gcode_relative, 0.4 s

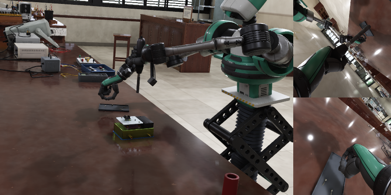R 617 -288 39, 6 3 -100, 94 -34 4, 0, tips 18 41 106, 19 53 108, 6 44 68, -10 41 60, -22 40 55. L 632 0 302, 65 -75 -10, 76 63 19, 0, tips 35 -63 103, 19 -36 70, 6 -35 70, -9 -30 67, -21 -29 65. Base. Camera 1105 1400 540, -37 -89 -26, -93 36 8

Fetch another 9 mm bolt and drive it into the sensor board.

T1 G91 G1 X-35.3 Y30.5 Z14.9 A-6.5 B-4.7 C8.6 S0.0
T1 M100 (middle) 0.1 -0.2 1.4
T1 M100 (little) 0.7 0.0 0.9
T2 M100 (ring) -1.2 0.1 1.0
